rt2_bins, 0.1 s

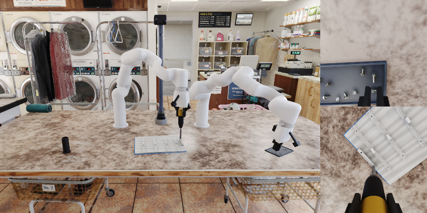R 375 128 206, -1 0 -100, -57 -82 0, 36. L 544 686 51, -19 -9 -98, 45 -89 0, 8. Camera 1715 -6 627, -96 0 -27, 0 100 0

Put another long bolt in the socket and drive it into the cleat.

0 128 128 126 128 128 128 255 128 128 128 128 128 128 229
